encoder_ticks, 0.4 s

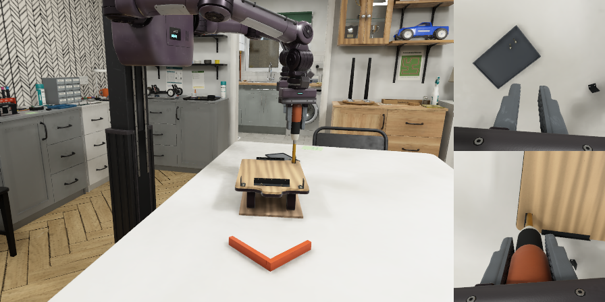R joints 89 -2 -109 54 -74 10 28, 563 11 213, 0 -1 -100, -87 -50 0, 34. L joints 90 58 -103 101 -77 -2 -48, 467 292 228, 0 0 -100, -1 -100 0, 20. Torso joints 841. Base. Camera 778 -1045 395, -39 89 -25, 92 40 1
3065,2024,804,2661,1210,2164,2363,34,3076,2705,874,3195,1170,2021,1507,20,841,0,0,2048

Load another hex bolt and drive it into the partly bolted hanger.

3103,2021,773,2683,1217,2211,2957,0,3147,2701,811,3210,1180,2054,1524,20,827,0,0,2048
